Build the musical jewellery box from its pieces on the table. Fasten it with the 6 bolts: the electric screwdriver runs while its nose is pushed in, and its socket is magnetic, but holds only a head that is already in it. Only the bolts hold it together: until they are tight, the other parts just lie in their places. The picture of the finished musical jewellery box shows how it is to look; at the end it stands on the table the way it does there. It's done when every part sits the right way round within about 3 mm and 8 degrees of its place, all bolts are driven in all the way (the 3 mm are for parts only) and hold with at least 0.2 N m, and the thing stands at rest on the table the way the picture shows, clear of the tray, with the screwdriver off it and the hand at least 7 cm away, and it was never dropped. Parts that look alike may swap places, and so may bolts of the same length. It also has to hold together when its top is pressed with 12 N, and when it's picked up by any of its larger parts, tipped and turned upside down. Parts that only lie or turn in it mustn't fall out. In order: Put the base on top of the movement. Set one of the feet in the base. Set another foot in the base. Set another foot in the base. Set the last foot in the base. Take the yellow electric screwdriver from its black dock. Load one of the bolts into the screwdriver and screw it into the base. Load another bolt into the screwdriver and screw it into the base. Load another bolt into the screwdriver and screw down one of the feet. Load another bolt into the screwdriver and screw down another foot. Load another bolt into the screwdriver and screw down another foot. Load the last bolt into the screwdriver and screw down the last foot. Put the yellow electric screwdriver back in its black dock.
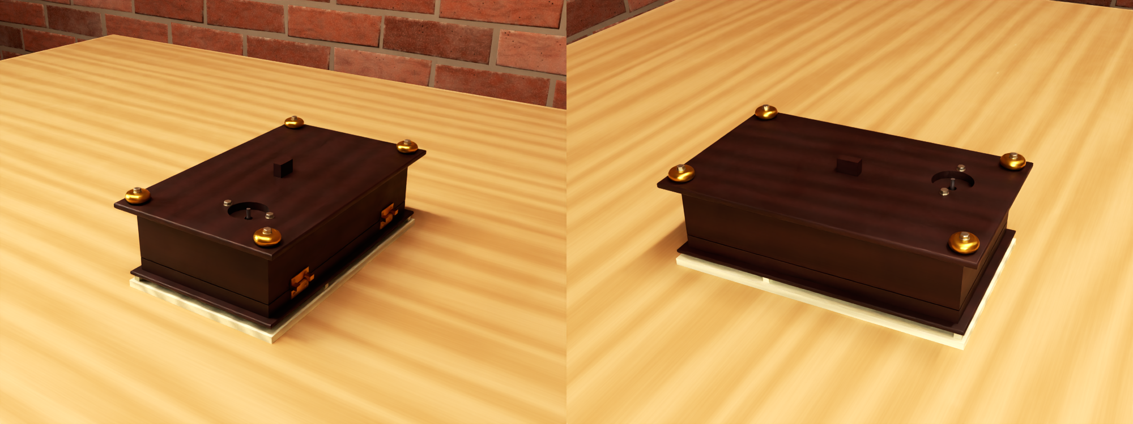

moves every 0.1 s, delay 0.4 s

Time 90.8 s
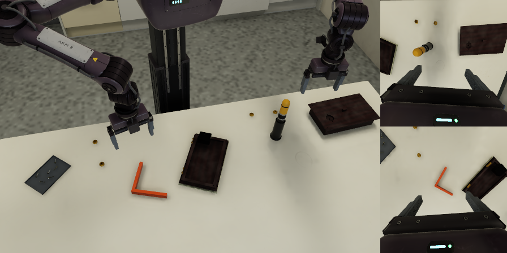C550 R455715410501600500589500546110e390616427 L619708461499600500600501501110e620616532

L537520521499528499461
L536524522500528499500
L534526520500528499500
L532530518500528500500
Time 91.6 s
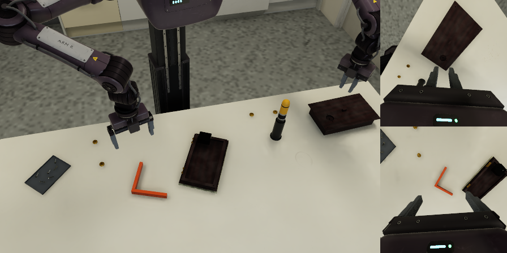C550 R455716410501600500589500546110e390616427 L654728480500600501565501424025e620619532

L504537504500510499500
L500529502
L498521500499501500500
L498514500
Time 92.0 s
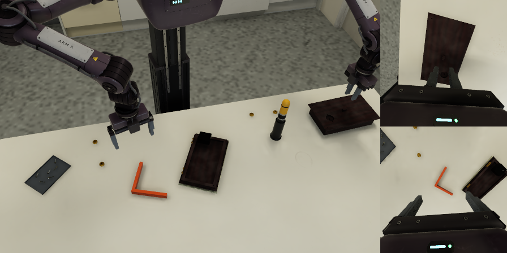C550 R456716410501600500589500546110e390616427 L664746485500600501532501405025e620628521

L498509501500500499500
hold
hold
hold
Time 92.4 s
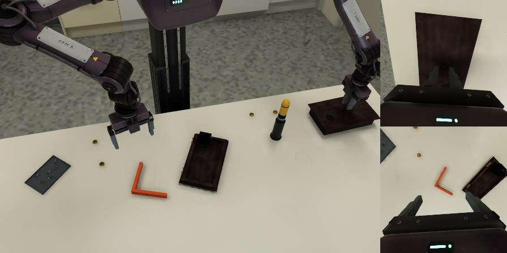C550 R455716410501600500589500546110e390616427 L665758486500600500526500403025e617636515

hold
hold
hold
hold
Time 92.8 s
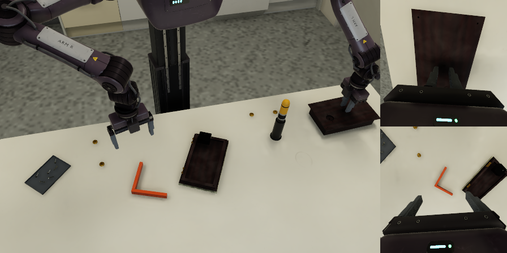C550 R455716410501600500589500546110e390616427 L664760486501600500526500403025e617637515

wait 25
L499500501
L499504500
L498507500
L498507500
L499505500500500500500
hold
hold
hold
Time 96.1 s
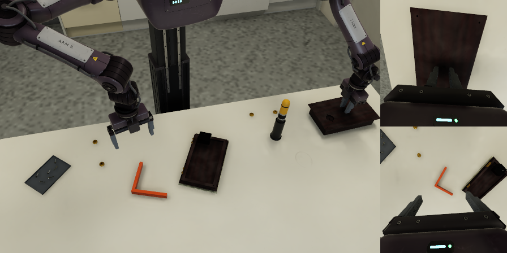C550 R455716410501600500589500546110e390616427 L664762486500600500526500403025e616640513

L499499501500500500474
hold
hold
hold
hold
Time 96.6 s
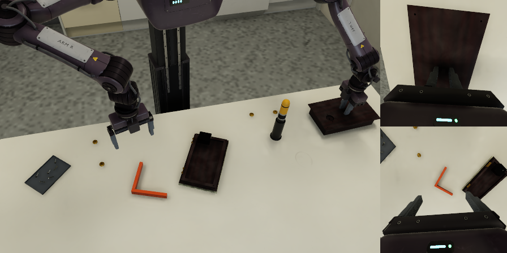C550 R455716410501600500589500546110e390616427 L664764486500600500526500403025e615641512

hold
hold
hold
hold
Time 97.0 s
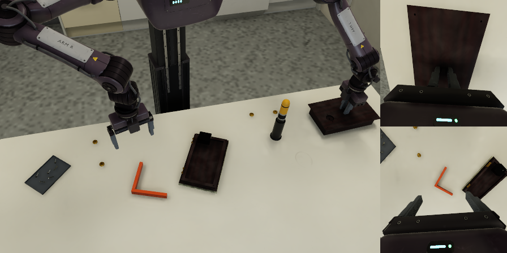C550 R455716410501600500589500546110e390616427 L664764486500600501526501403007e615641512

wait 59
L498497500
L498491500
L499482500
L497475493
L492472485500501500500
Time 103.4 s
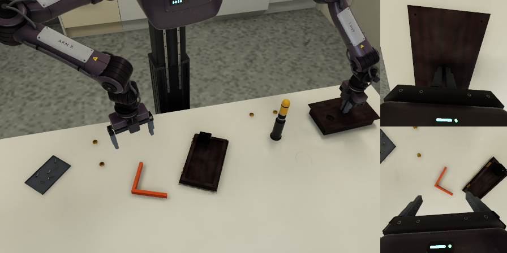C550 R455716410500600500589500546110e390616427 L664764485500600501526500403007e615641512

L488474473500504500500
L485479464500507500500
L483484460500509500500
L482486460500511500500
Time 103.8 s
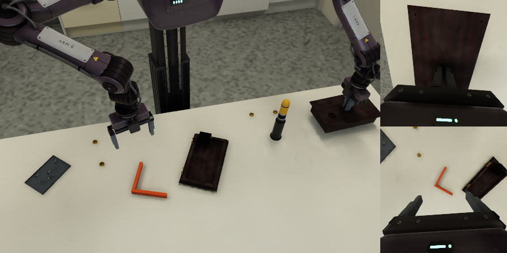C550 R456716410500600500589500546110e390616427 L663755482500600501525500403007e618633516

L480488461500514500500
L477489462499515500500
L475489463499516500500
L475489464500516500500
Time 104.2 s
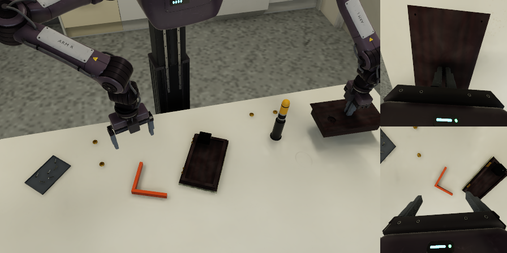C550 R456716410500600500589500546110e390616427 L657748465500600501512501401007e617630508

L473490463500516500500
L472490463500516500500
L470491466500516500500
L469492468500516500500
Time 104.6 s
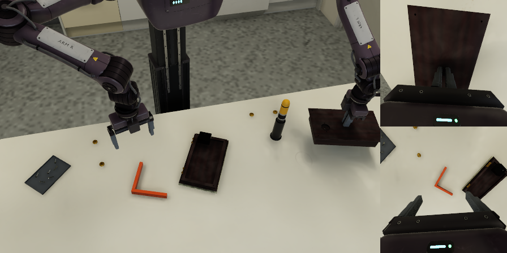C550 R455716410500600500589500546110e390616427 L647744448500600500487500401007e615628499

L467491470499516500500
L465491472499516500500
L464492475500516500500
L463493476500516500500
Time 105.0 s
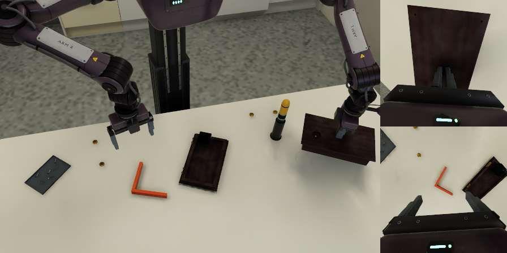C550 R455716410500600500589500546110e390616427 L634741431501600501462501407007e610627488

L460493478500516500500
L457494480500516500500
L457494483500516501500
L457493487500516501500
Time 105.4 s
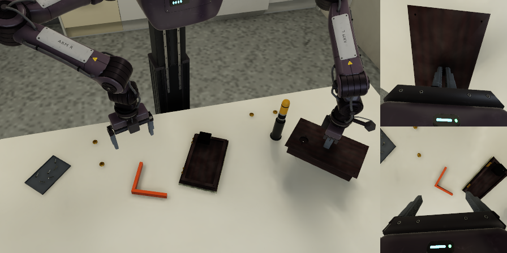C550 R455716410501600500589500546110e390616427 L618739419501600500440500420007e605626480

L455494491500516500500
L454495494500516500500
L454496497500516501500
L455495499499516500500
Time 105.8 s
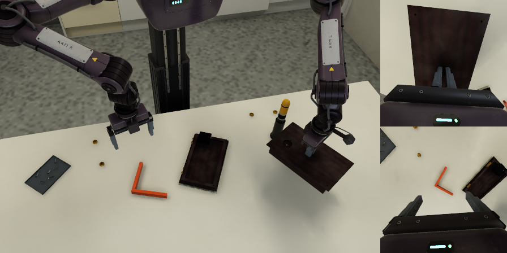C550 R455716410501600500589499546110e390616427 L599737411500600500422500437007e599624473

L455495502500516500500
L455496505500516501500
L455497507500516501500
L455497509500516500500
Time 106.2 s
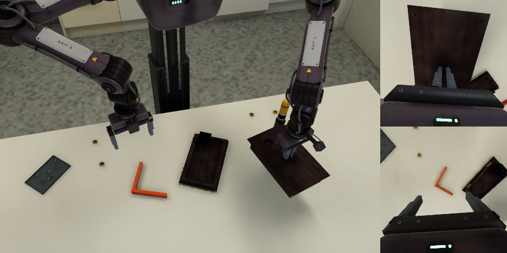C550 R455716410501600500589499546110e390616427 L579736408500600500409500459007e594623468

L456497511500516500500
L457497513500516500500
L458497515500516500500
L458498517500516501500
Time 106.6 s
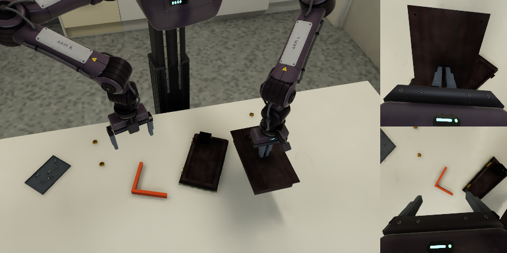C550 R455716410501600500589499546110e390616427 L558735410500600500401500484007e588622463

L459500519500514501500
L459501520500512500500
L460502521500509500500
L462503522500507500500
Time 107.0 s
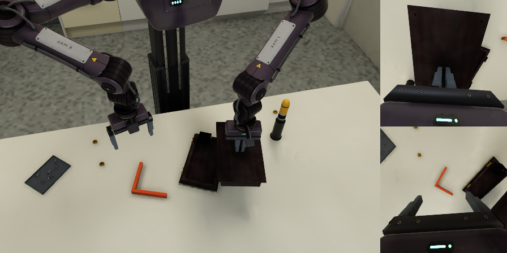C550 R455716410501600500589499546110e390616427 L539735416500600500400500509007e581621459

L469507519500504500500
L479512514500502501500
L490517509
L499520503500500500500
